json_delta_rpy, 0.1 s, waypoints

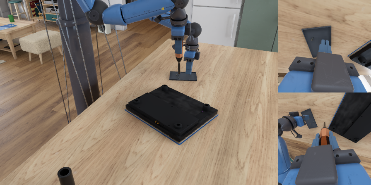R 481 52 248, -8 28 -96, 34 -90 -29, 31. L 450 245 42, -1 -8 -100, 20 -98 8, 2. Base. Camera 923 -855 638, -51 69 -52, 82 58 -4

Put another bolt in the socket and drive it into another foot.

{"right": {"position": {"x": 23.7, "y": 8.7, "z": 0.8}, "rotation": {"roll": 5.6, "pitch": 1.8, "yaw": -2.3}, "grip": 0.00}, "left": {"position": {"x": 13.2, "y": 1.2, "z": 6.8}, "rotation": {"roll": -3.2, "pitch": 1.8, "yaw": 8.4}, "grip": 0.00}, "base": {"forward": 0.0, "left": 0.3, "turn_left": 0.0}}
